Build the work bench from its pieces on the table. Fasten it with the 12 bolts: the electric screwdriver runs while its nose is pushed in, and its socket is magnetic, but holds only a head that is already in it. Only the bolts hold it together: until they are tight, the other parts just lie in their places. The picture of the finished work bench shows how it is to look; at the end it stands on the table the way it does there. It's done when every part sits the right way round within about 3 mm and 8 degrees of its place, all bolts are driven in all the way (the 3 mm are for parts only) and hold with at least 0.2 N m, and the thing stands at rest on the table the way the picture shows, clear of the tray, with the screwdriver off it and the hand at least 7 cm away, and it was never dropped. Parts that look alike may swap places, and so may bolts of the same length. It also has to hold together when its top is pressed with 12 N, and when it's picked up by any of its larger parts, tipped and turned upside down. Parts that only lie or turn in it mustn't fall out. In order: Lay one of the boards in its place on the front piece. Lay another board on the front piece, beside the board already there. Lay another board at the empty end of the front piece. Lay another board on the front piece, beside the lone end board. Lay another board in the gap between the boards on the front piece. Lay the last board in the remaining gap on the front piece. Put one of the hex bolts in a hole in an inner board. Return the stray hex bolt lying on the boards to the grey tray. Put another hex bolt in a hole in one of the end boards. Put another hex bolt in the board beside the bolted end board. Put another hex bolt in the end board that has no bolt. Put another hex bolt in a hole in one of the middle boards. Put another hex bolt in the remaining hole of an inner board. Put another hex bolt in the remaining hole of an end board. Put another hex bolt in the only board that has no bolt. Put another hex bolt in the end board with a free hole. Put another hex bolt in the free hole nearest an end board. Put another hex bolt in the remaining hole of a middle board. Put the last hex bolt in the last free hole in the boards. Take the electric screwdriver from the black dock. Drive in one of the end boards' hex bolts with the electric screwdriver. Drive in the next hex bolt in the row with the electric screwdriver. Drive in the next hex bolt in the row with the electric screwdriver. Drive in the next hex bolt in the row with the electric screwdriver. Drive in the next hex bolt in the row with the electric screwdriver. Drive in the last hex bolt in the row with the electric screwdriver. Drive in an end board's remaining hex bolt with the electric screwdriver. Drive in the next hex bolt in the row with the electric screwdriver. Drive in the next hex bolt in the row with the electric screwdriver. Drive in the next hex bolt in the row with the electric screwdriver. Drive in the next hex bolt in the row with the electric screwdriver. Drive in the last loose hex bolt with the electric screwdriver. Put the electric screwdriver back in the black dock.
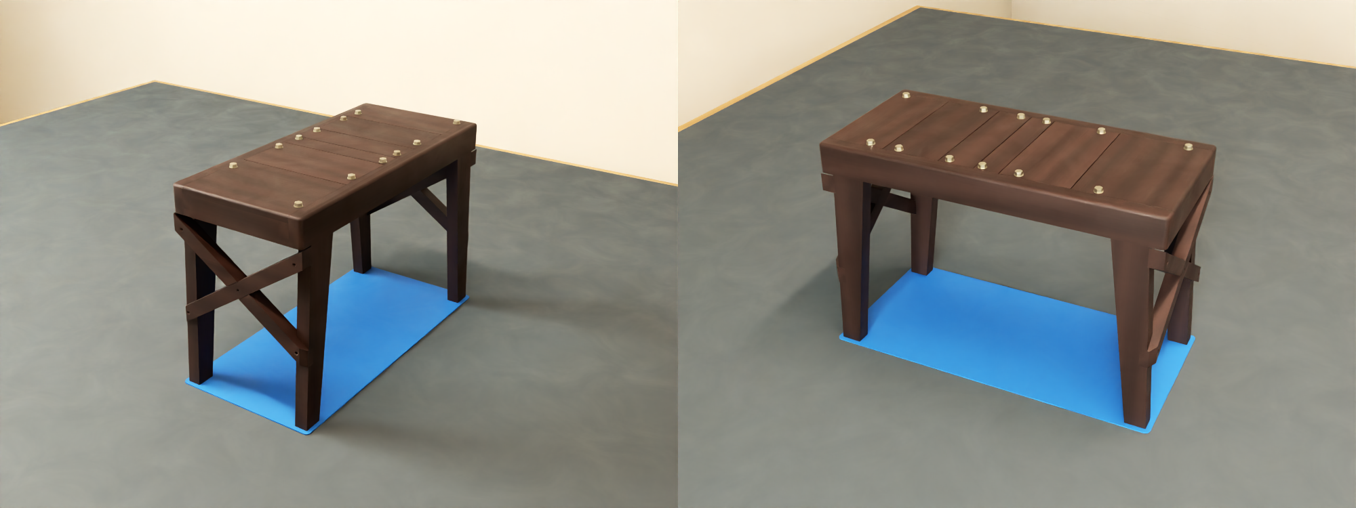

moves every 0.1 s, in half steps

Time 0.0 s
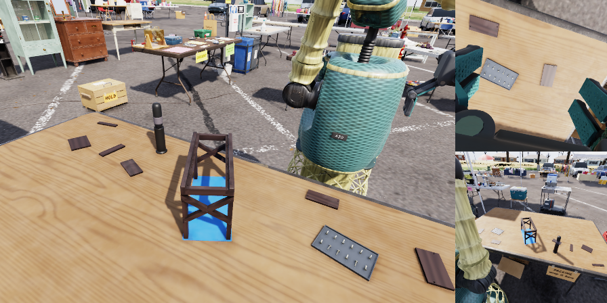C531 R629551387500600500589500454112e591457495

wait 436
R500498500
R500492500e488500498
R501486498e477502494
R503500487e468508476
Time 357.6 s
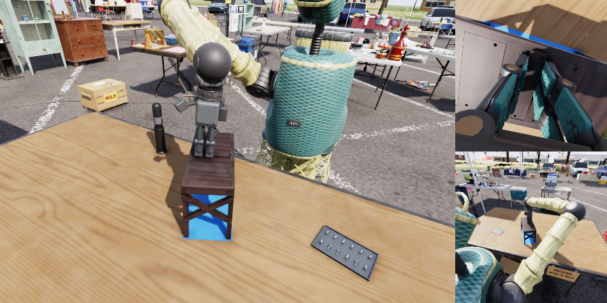C531 R490585397492600499501501600019e453505508

hold
R503500500
hold
hold
R503500500
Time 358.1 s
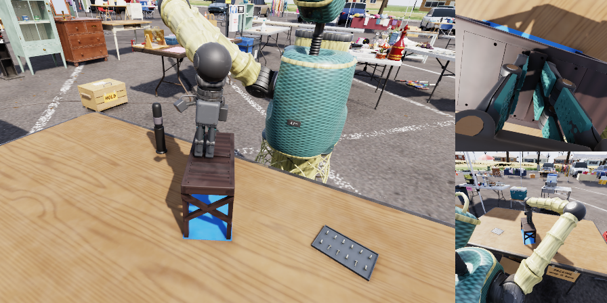C531 R490585397492600499501501600019e453505508

R504500501
R504500501
hold
R503500500498500499500
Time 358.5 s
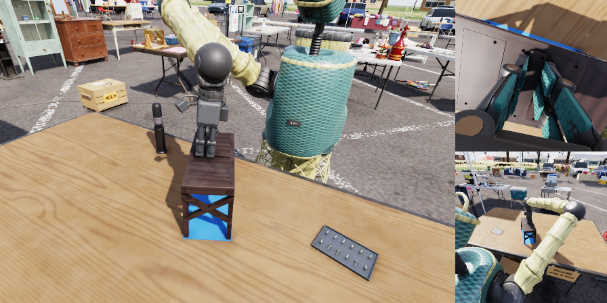C531 R491585397492600499501501600019e453504508

R501500498500500497500
R501502498500500497500
R501502498500500497500
R502500501500500497500
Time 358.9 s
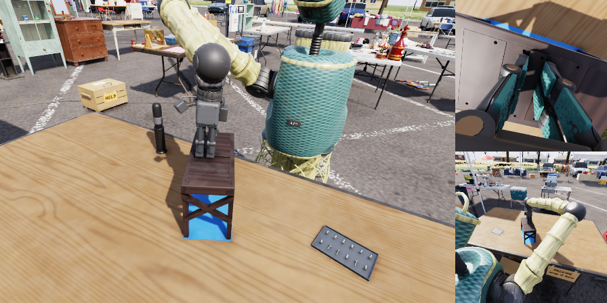C531 R491585397494600499501501600019e453505508

R502500501
hold
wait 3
R501500498500500500515
R501500498500500500508
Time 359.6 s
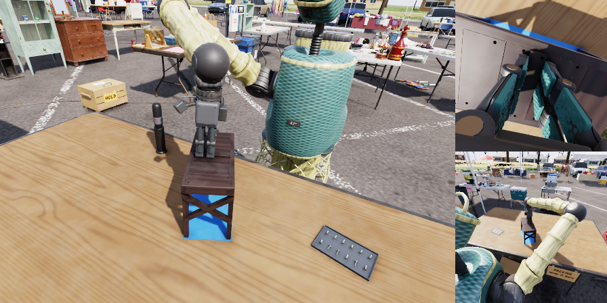C531 R491585397495600499501501600019e452505508

hold
hold
hold
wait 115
R502498501
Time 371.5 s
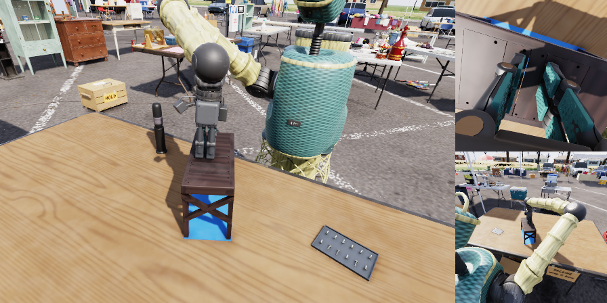C531 R491585396495600499501501600027e452506508

R502492501
R504482498
R518472494500498500500
R539470488500496500484
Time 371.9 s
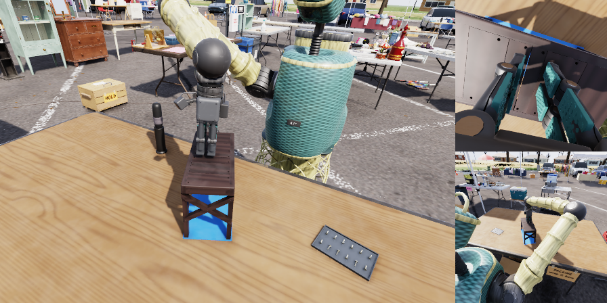C531 R492583396495600499501501600027e454504508

R565474479500492500500e528488466
R585482470500488500500
R595492464503482500500
R598500464503478500500e546498439
